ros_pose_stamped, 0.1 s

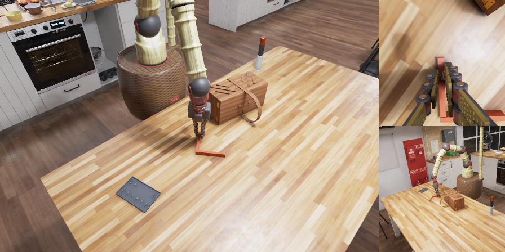R 507 -105 802, -9 10 -99, 78 63 -1, 10. Base. Camera 1090 -684 1587, -55 49 -67, 68 73 -2
pose: {position: {x: 0.5073, y: -0.1047, z: 0.8024}, orientation: {x: -0.430, y: -0.901, z: -0.026, w: 0.062}}
gripper: {position: 0.0104}
base: {forward: 0.0000, left: 0.0000, turn_left: 0.000}

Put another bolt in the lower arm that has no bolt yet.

pose: {position: {x: 0.5107, y: -0.1070, z: 0.8024}, orientation: {x: -0.425, y: -0.892, z: -0.062, w: 0.136}}
